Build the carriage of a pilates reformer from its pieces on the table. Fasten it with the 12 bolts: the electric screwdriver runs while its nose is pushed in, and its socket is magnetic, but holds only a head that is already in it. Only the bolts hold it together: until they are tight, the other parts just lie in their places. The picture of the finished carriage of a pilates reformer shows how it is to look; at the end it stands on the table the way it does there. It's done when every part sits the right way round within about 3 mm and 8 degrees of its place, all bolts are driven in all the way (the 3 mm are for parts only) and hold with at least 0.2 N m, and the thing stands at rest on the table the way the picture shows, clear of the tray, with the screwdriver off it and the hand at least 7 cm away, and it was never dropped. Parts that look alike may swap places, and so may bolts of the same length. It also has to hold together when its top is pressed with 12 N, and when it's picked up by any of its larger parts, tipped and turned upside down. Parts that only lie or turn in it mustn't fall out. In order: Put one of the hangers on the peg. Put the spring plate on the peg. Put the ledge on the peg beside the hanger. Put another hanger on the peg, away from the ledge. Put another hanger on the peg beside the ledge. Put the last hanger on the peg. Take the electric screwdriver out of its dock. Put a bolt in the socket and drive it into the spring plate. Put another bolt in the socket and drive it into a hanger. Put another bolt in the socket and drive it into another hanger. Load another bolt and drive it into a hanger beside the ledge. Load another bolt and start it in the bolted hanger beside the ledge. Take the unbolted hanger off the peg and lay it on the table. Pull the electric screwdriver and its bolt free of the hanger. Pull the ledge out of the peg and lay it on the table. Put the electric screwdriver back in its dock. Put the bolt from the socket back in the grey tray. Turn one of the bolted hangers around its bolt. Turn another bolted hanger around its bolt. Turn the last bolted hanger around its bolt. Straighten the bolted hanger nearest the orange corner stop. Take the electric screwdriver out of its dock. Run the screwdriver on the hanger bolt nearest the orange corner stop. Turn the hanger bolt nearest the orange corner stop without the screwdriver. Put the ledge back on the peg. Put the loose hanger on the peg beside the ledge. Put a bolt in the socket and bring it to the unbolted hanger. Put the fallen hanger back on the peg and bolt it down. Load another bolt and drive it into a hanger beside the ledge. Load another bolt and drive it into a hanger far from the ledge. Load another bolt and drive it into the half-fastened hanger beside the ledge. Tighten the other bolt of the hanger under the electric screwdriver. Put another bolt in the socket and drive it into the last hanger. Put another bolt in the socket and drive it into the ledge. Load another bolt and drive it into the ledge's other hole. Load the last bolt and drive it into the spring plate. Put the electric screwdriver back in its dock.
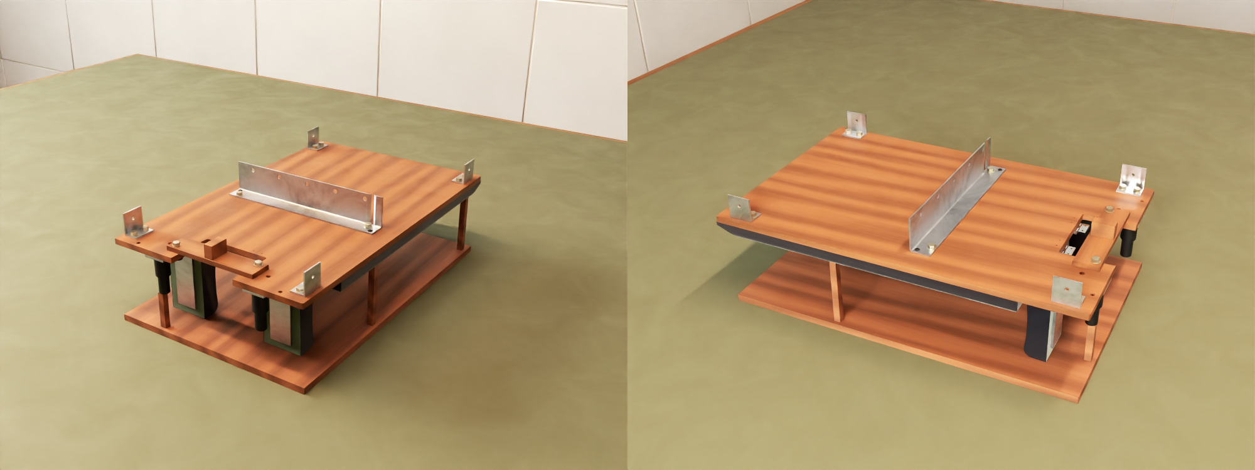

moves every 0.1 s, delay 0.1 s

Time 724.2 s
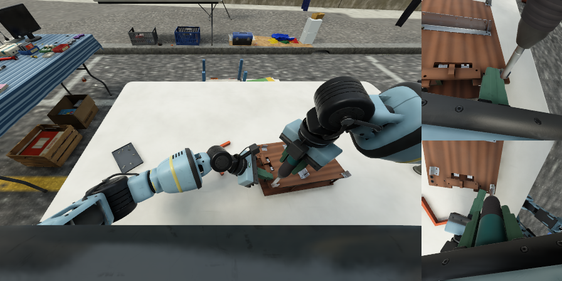C551 R557596307500600500550500413033e627557280 L556627313588547492491500400000e437601287

hold
hold
hold
hold
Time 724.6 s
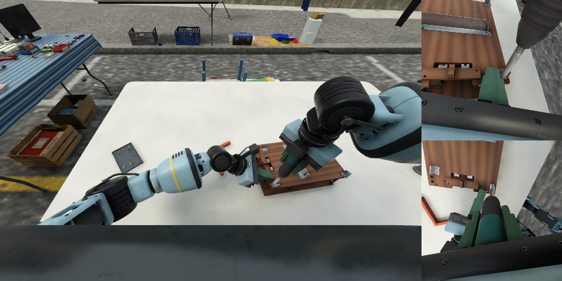C551 R557596307500600500550500413033e627557280 L556628313588547492491500400000e437601287

hold
hold
hold
hold
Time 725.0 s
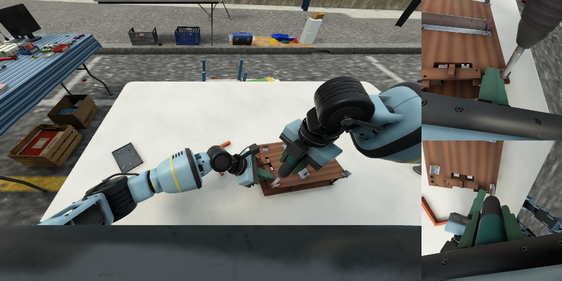C551 R557596307500600500550500413033e627557280 L556627313588547492491500400000e437601287

hold
hold
hold
R500499500500500501500
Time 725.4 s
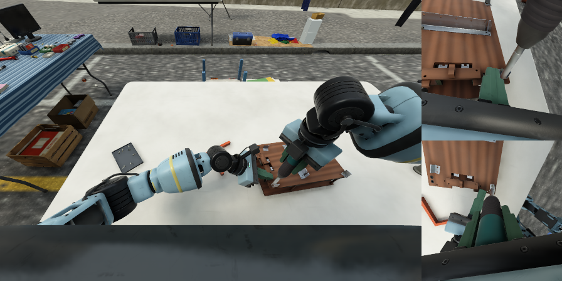C551 R557596307500600500550500413033e627557280 L556628313588547492491500400000e437601287

hold
hold
hold
hold
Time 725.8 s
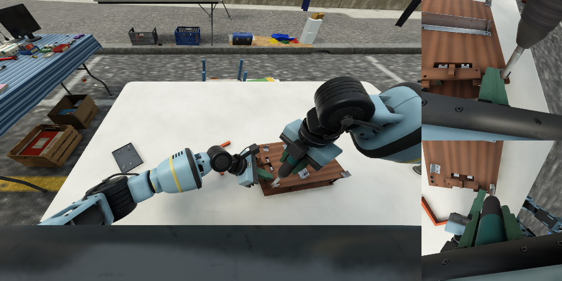C551 R557596307500600500550500413033e627557279 L556627313588547492491500400000e437601287

hold
hold
hold
hold
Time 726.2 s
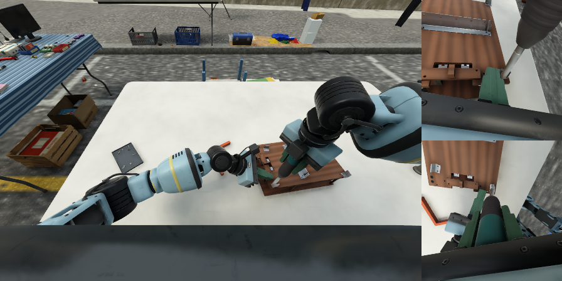C551 R557596307500600500550500413033e627557279 L556627313588547492491500400000e437601287

hold
hold
hold
hold
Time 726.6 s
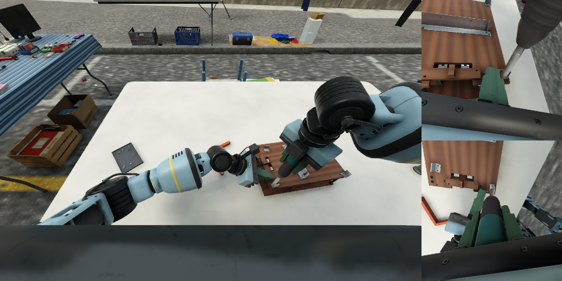C551 R557596307500600500550500413033e627557279 L556627313588547492491500400000e437601287

hold
hold
hold
hold
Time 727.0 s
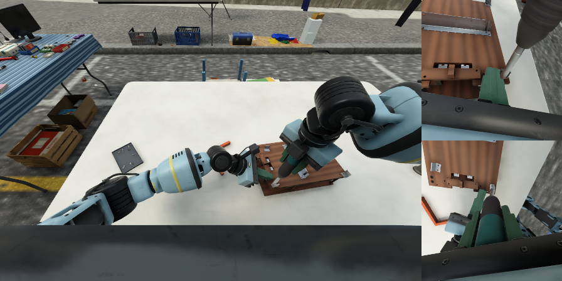C551 R557596307500600500550500413033e627557279 L556627313588547492491500400000e437601287

hold
hold
hold
hold
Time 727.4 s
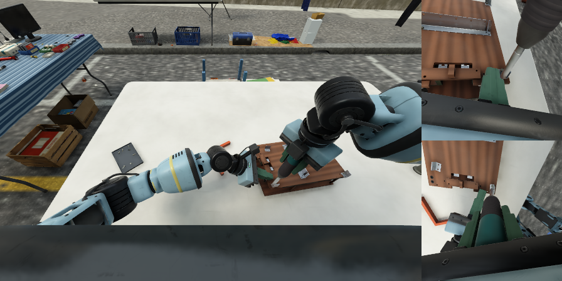C551 R557596307500600500550500413033e627557279 L556628313588547492491500400000e437601287

hold
hold
hold
hold
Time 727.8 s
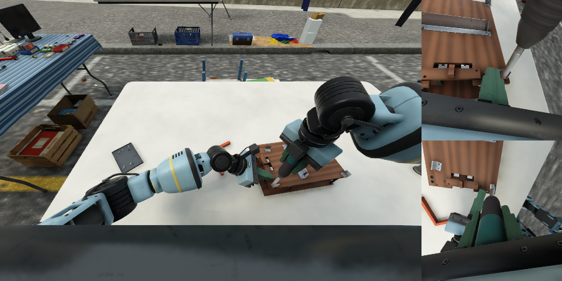C551 R557596307500600500550500413033e627557279 L556628313588547492491500400000e437601287

hold
R499500500
hold
hold
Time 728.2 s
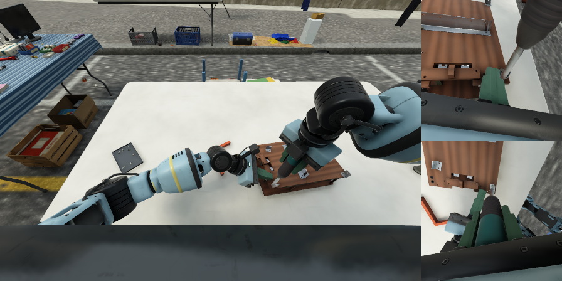C551 R557596307500600500550500413033e627557280 L556627313588547492491500400000e437601287

R500502500
R500507500500501501500
R500507500
R500500500
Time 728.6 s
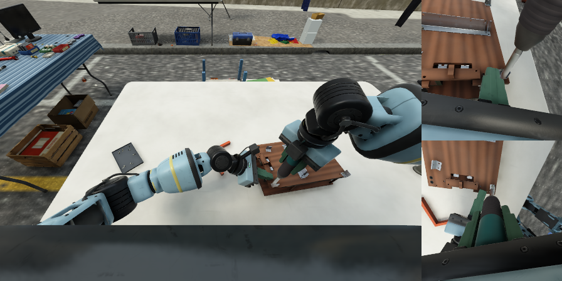C551 R557597307500600500550500413033e627557280 L556628313588547492491500400000e437601287

hold
R500502500
hold
hold
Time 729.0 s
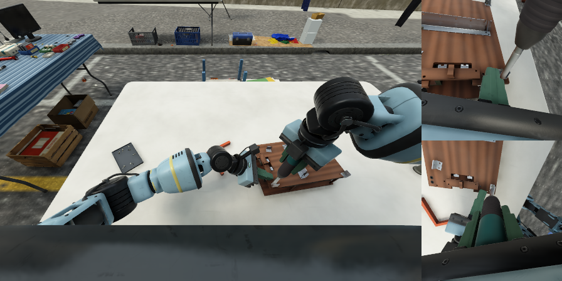C551 R557596307500600500549500413033e627557279 L556628313588547492491500400000e437601287

hold
hold
hold
hold
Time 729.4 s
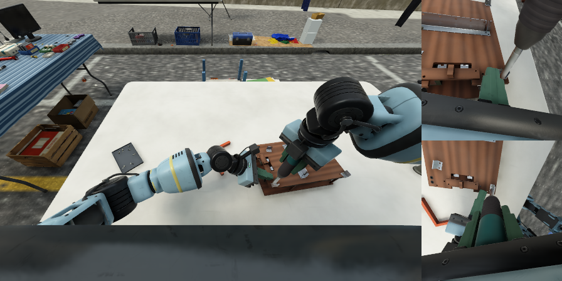C551 R557596308500600500549501413033e627557279 L556627313588547492491500400000e437601287

hold
hold
hold
hold
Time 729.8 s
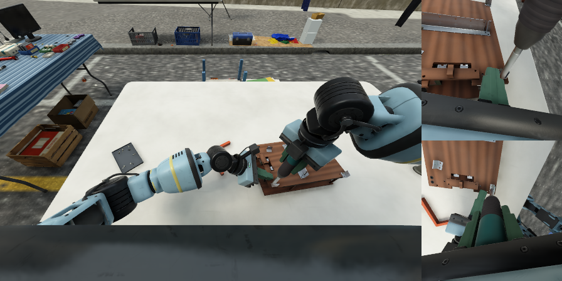C551 R557596308500600501549501413033e627557279 L556627313588547492491500400000e437601287

hold
hold
hold
hold
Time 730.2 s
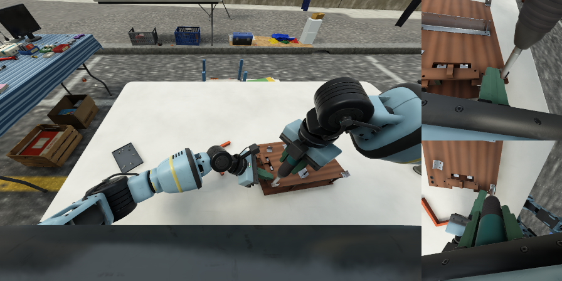C551 R557596308500600501549501413033e627557279 L556627313588547492491500400000e437601287

hold
hold
hold
hold
